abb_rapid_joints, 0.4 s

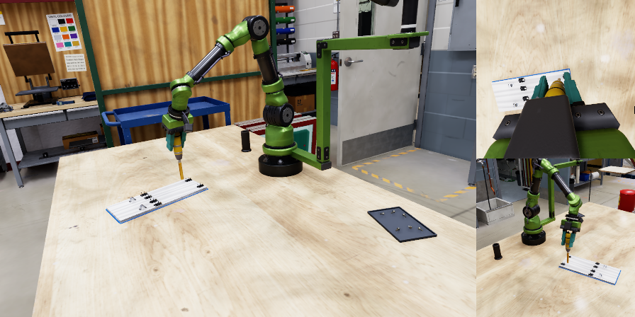R joints -16 11 -18 116 -43 58 77, 375 -87 154, 11 -41 -91, -97 -25 -1, 33. Camera 621 1013 473, -38 -86 -33, -90 43 -8
MoveAbsJ [-16.1,11.4,-17.5,116.0,-42.9,57.6,76.9], vmax, fine, tool0;
g_MoveTo 33.3;

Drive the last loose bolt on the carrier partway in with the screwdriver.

MoveAbsJ [-15.9,8.9,-18.1,119.2,-43.7,56.5,77.4], vmax, fine, tool0;
g_MoveTo 0.0;
